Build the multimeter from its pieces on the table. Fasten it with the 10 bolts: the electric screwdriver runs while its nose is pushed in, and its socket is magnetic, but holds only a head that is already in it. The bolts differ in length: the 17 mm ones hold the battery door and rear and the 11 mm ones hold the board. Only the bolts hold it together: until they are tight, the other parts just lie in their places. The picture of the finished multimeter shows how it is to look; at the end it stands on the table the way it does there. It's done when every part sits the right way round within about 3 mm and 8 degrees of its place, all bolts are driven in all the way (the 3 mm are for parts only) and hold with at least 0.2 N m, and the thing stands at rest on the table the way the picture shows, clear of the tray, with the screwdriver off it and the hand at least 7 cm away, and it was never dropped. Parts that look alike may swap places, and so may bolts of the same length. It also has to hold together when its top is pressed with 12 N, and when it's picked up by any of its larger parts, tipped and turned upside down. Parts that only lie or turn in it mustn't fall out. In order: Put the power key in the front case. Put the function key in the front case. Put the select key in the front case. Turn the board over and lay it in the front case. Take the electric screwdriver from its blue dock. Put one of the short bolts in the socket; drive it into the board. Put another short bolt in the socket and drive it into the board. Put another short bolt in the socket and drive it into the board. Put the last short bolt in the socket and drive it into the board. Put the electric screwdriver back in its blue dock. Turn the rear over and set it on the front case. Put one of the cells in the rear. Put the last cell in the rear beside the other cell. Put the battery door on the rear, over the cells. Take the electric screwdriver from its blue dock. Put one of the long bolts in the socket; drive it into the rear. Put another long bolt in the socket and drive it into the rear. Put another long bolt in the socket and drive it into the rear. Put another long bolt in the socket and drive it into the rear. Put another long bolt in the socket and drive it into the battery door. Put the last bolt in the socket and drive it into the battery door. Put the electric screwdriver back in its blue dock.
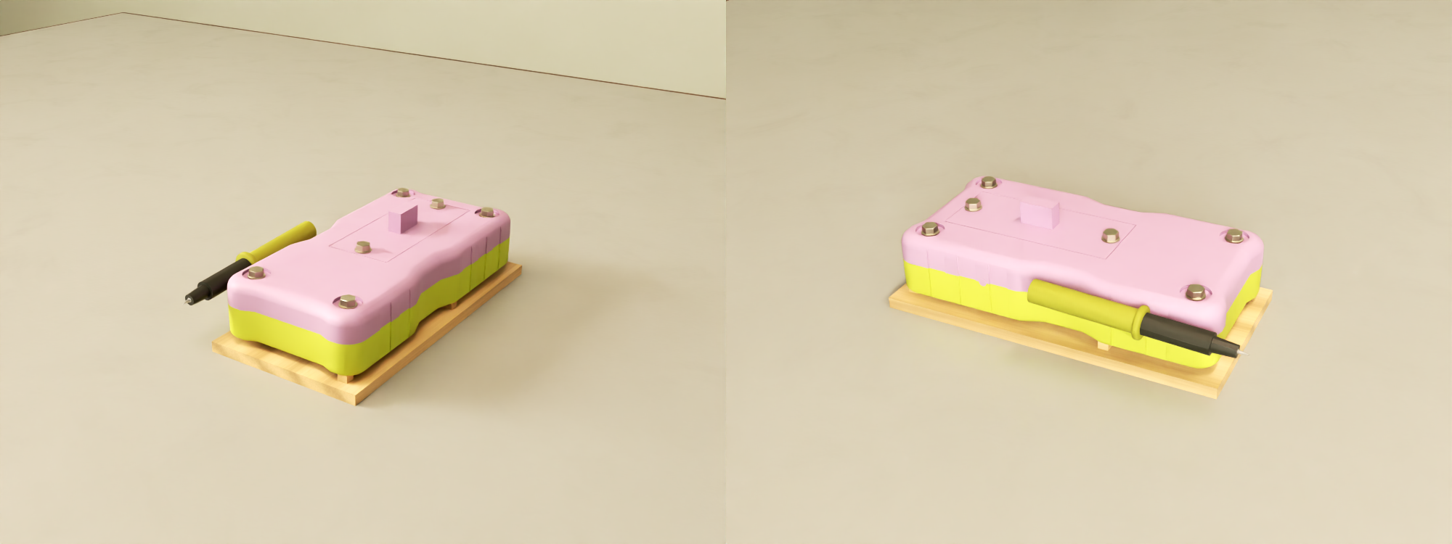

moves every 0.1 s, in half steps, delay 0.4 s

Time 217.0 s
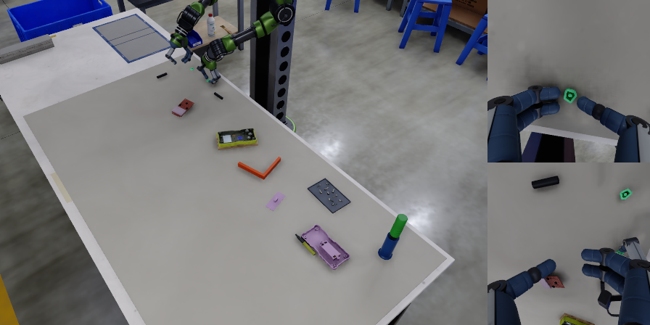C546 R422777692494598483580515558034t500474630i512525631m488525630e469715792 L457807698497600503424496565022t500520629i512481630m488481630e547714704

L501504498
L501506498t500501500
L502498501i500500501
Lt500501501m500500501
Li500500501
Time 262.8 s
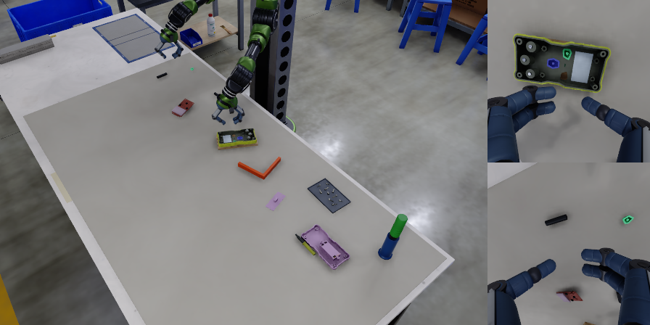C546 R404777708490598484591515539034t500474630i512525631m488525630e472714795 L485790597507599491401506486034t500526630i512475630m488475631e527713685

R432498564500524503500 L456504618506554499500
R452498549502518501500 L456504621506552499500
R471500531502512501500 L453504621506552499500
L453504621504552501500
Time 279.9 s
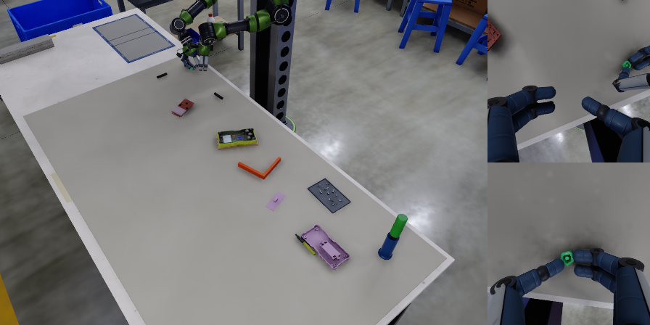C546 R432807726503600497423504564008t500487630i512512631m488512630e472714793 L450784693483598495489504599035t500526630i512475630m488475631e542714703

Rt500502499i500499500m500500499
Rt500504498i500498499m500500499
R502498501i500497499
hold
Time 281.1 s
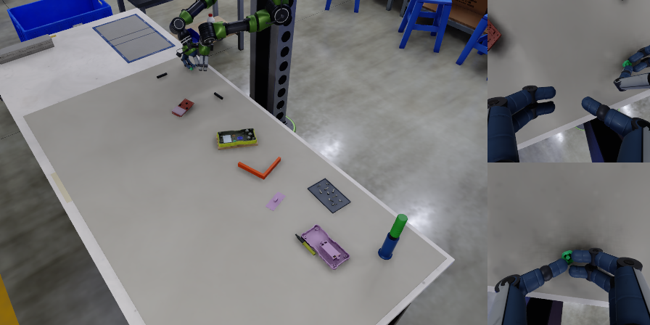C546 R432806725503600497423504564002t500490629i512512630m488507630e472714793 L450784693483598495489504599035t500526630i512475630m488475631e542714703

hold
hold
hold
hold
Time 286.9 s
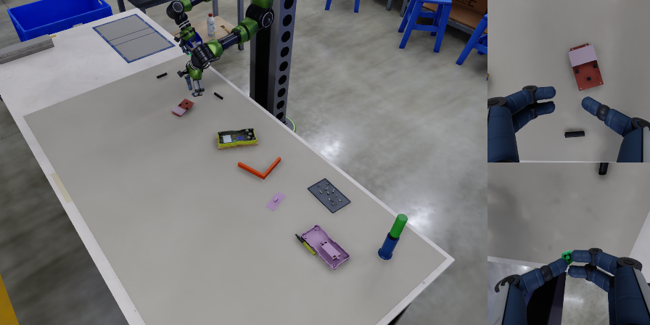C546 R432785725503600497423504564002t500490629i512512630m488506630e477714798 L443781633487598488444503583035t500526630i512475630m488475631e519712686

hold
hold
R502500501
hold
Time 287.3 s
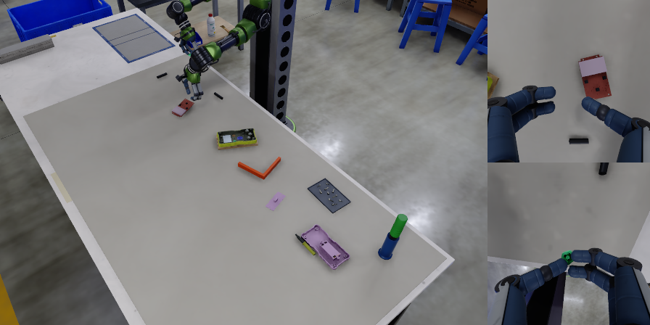C546 R432785725503600497423504564002t500490629i512512630m488506630e477714798 L442781629488598487441503581035t500526630i512475630m488475631e518712684

B500503500
B500510500
B500519500
B500528500
B500537500
B500544500
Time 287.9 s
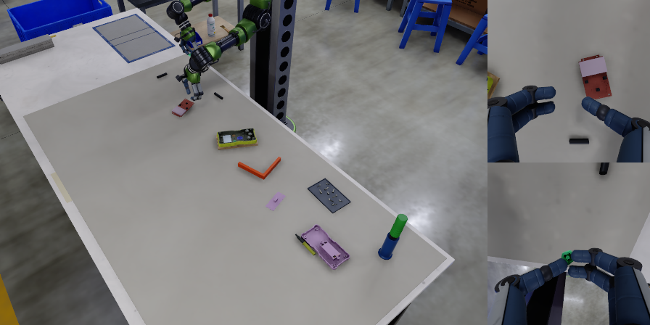C546 R433785724503600497423505564002t500490629i512512630m488506630e478714797 L443781628488598487441504581035t500526630i512475630m488475631e519712682

B500551500
B499557500
B499562500
B500565500
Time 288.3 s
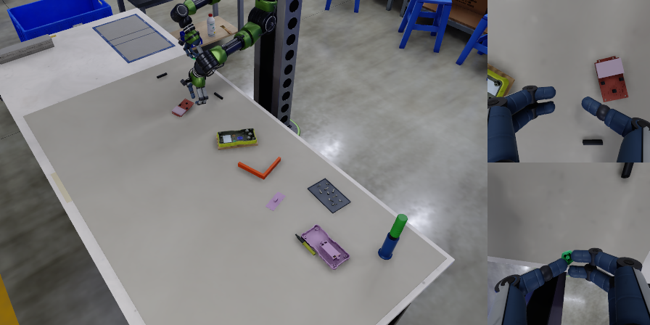C546 R441785713503600497423504564002t500490629i512512630m488506630e486714785 L451781616488598487441504581035t500526630i512475630m488475631e527712671

B500568500
B500570500
Ri500496498 B499570500
B500569500
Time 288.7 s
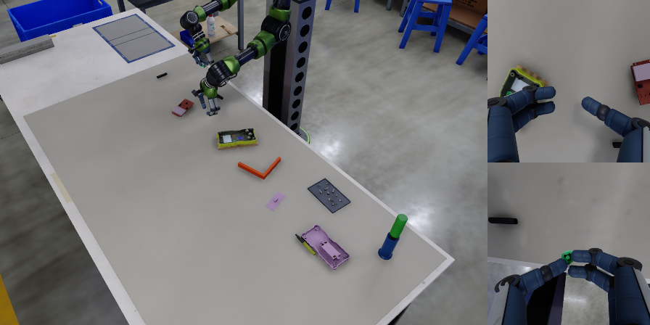C546 R456785693503600497423504564002t500490629i512512630m488506630e501714766 L466781597488598487441504581035t500526630i512475630m488475631e542712651

B500567501
B500564501
B499560500
B499555500
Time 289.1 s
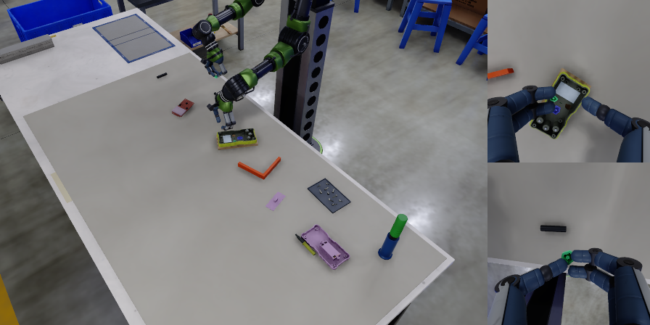C546 R474785669503600497423504564002t500490629i512512630m488506630e518714742 L483781573488598487441503581035t500526630i512475630m488475631e559712628

B500549500
B500542500
B500534500
B500526500
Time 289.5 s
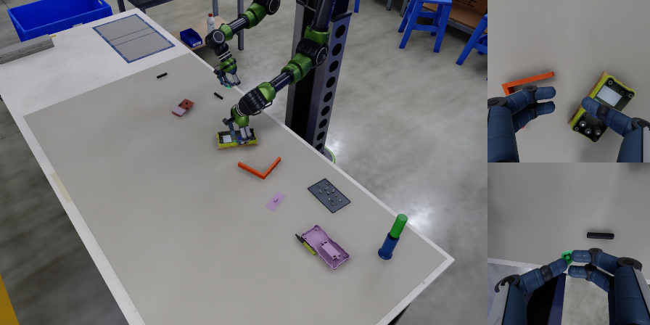C546 R489785649503600497423504564002t500490629i512512630m488506630e533714722 L499781553488598487441503581035t500526630i512475630m488475631e574712608

R499498504498500499500 B500517500
B500508500
hold
hold
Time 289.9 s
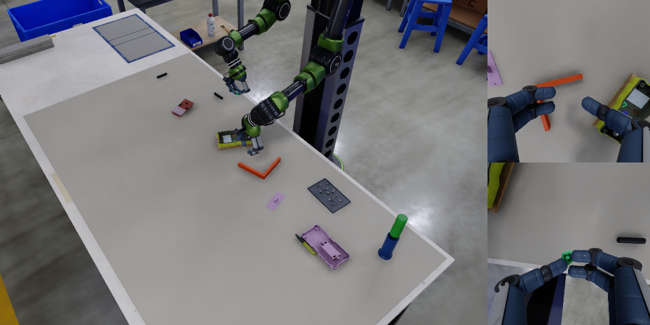C546 R498785637503600497423504564002t500490629i512512630m488506630e542714710 L508781540488598487441503581035t500526630i512475630m488475631e583712596

hold
hold
hold
hold
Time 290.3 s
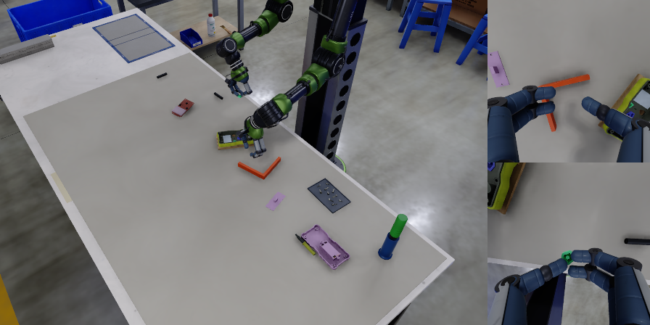C546 R499785636503600497423505564002t500490629i512512630m488506630e543714709 L509781539488598487441504581035t500526630i512475630m488475631e584712594

hold
hold
R500500503
hold
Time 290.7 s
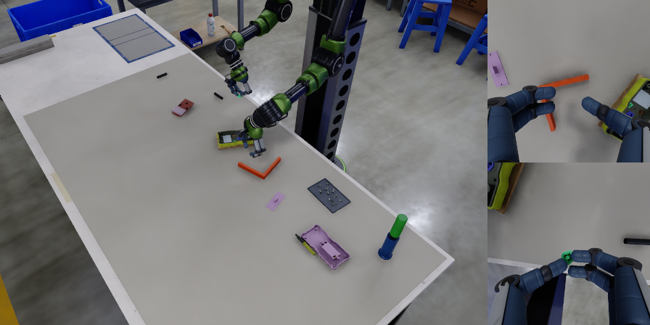C546 R499785636503600497423505564002t500490629i512512630m488506630e543714709 L509781539488598487441504581035t500526630i512475630m488475631e584712594

hold
hold
hold
hold
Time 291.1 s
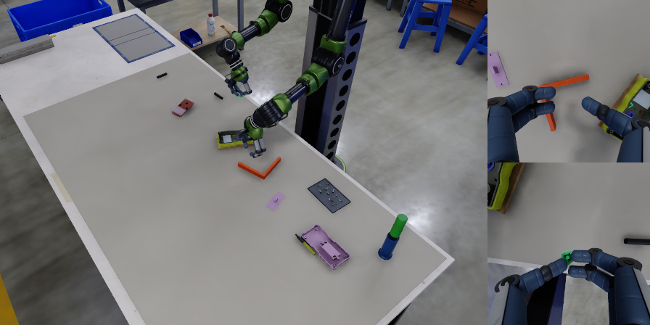C546 R499785636503600497423505564002t500490629i512512630m488506630e543714709 L509781539488598487441504581035t500526630i512475630m488475631e584712594

R502498501499498502500
R501500498499494504500
R501500496497488508500
R500502490496478515500
R501502486492470519500
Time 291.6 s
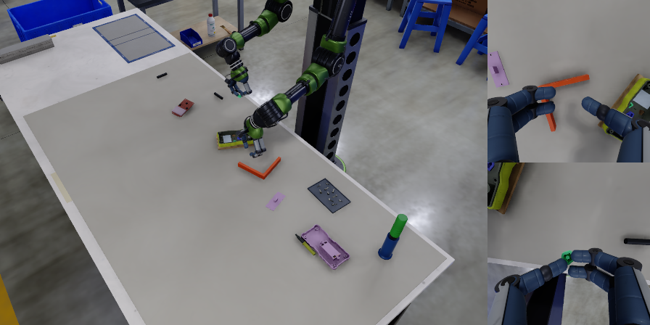C546 R499785636503600497423505563002t500490629i512512630m488506630e543714709 L509781539488598487441504581035t500526630i512475630m488475631e584712594

R501502486491464524500
R501502486491462524500
R501504486493462525500
R502504484493462525500
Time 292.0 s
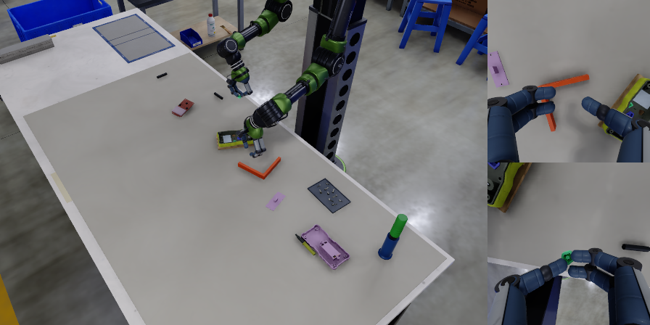C546 R498785634496600494416500554002t500490629i512512630m488506630e543714709 L509781539488598487441504581035t500526630i512475630m488475631e584712594

R502504484491460524500
R501504483491460524500
R500504484493460522500
R498504483494460523500
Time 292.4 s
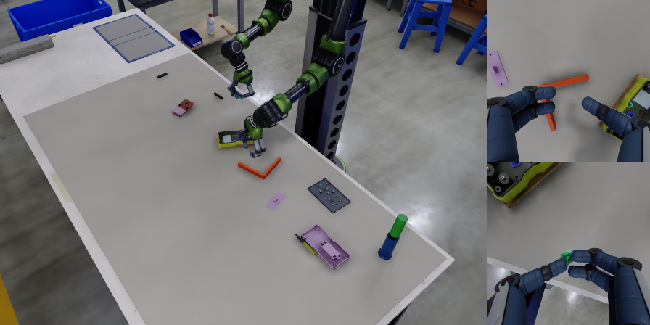C546 R498786631484598488407489534002t500490629i512512630m488506630e543714711 L509781539488598487441504581035t500526630i512475630m488475631e584712594

R498502483494460523500
R499502482494458523500
R501502483494458521500
R501504483494458521500
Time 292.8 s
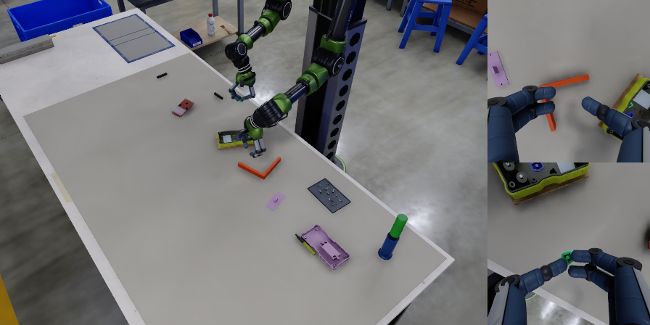C546 R498787627473594477404474509002t500490629i512512630m488506630e543713712 L509781539488598487441504581035t500526630i512475630m488475631e584712594

R500504484496460522500
R500504484497458520500
R500504484497458520500
R498504483497458520500
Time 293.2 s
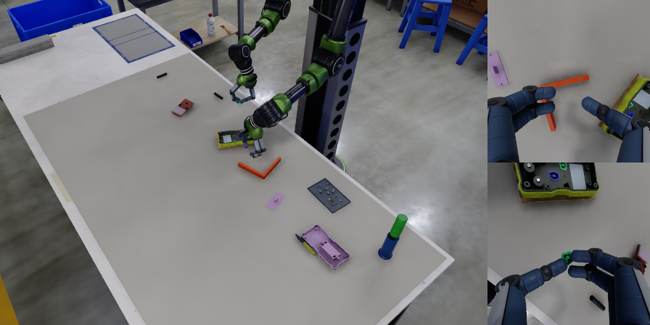C546 R497787624468589468408463489002t500490629i512512630m488506630e542713712 L509781539488598487441504581035t500526630i512475630m488475631e584712594

R498504480498458522500t500503499
R498504480500458520500
R498504480500458520500
R498502480500458520500
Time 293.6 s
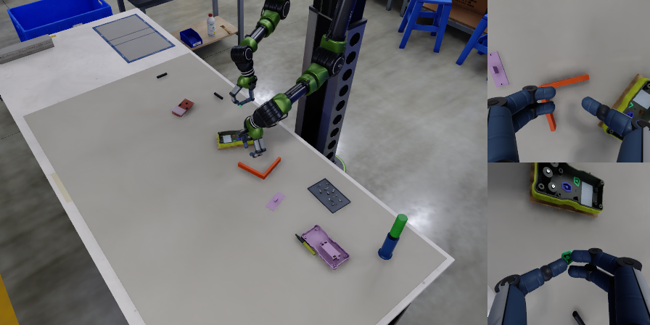C546 R497788621467584458419452467002t500490629i512512630m488506630e541714712 L509781539488598487441504581035t500526630i512475630m488475631e584712594

R498502480501456518500
R498502480501456518500
R496502482504458518500
R498502483504458518500
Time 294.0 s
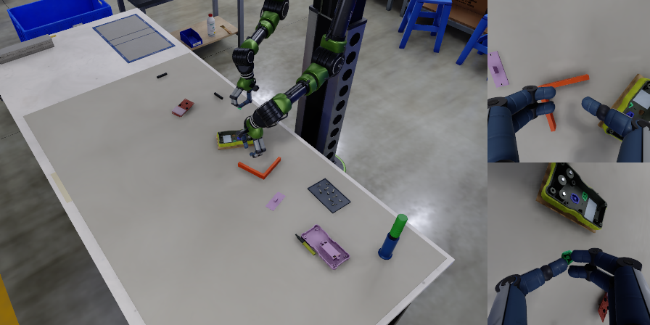C546 R496789617469580449436443449002t500490629i512512630m488506630e540714711 L509781539488598487441504581035t500526630i512475630m488475631e584712594

R498502483504458518500
R498502483504456518500
R495502481505456517500
R495502481506456518500
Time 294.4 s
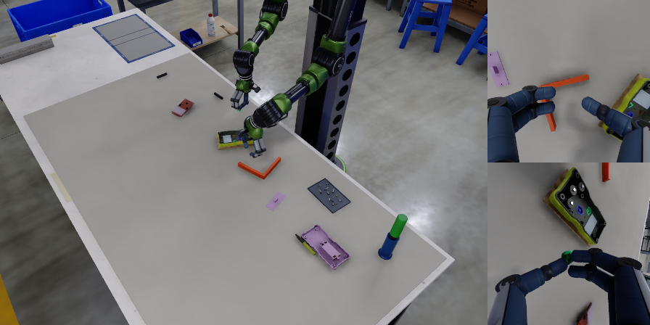C546 R496789613474578443458438434002t500490629i512512630m488506630e539714709 L509781539488598487441504581035t500526630i512475630m488475631e584712594

R495504481506458518500
R496504482506458518500
R496504479508458516500
R498504480510458516500
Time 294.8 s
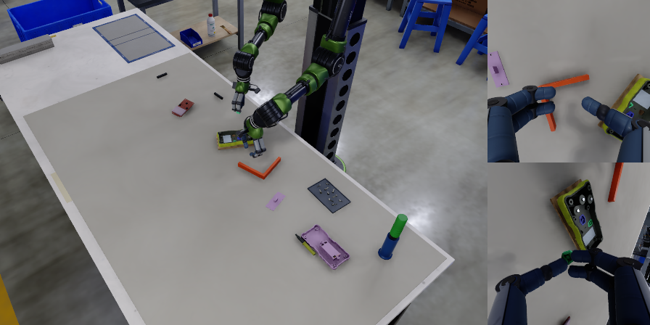C546 R495790610482577439484437424002t500490629i512512630m488506630e537714706 L509781539488598487441504581035t500526630i512475630m488475631e584712594

R497504478510458516500
R499504479510456516500
R497502478512456514500
R496500479513458515500
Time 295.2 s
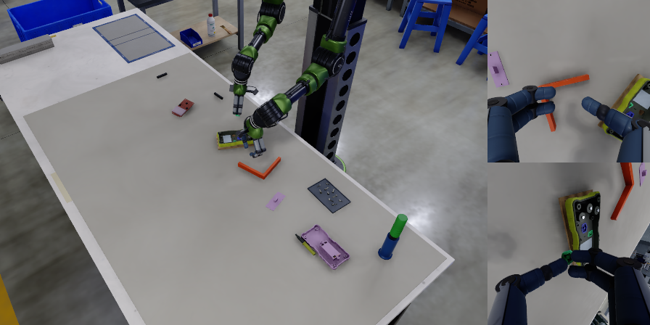C546 R494791605491579440514441420002t500490629i512512630m488506630e535715702 L509781539488598487441504581035t500526630i512475630m488475631e584712594

R495500481513458515500
R495500481513458515500
R496500482515458514500
R498500480515458514500
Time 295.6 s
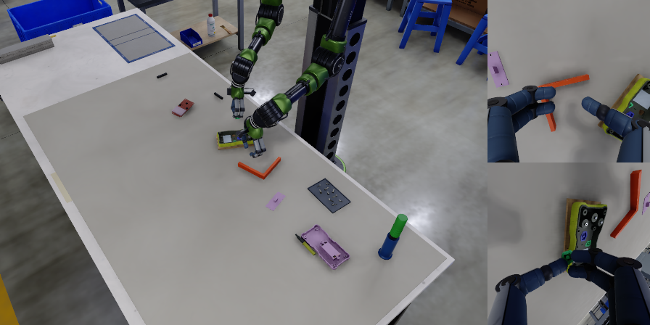C546 R494792602498582443537448423002t500490629i512512630m488506630e533715697 L509781539488598487441504581035t500526630i512475630m488475631e584712594

R499502482517460514500
R498502480517460514500
R498502480520460513500t500503498
R496502479520460513500
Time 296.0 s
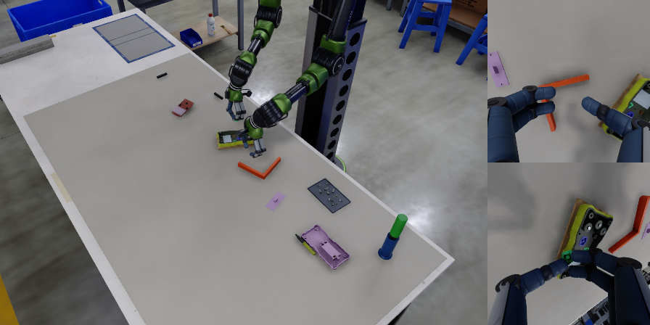C546 R493792599504587451559459431002t500490629i512512630m488506630e531714692 L509781539488598487441504581035t500526630i512475630m488475631e584712594

R497502478520460513500
R499502479521460512500
R499500479523460510500i500496499
R499500482524460509500
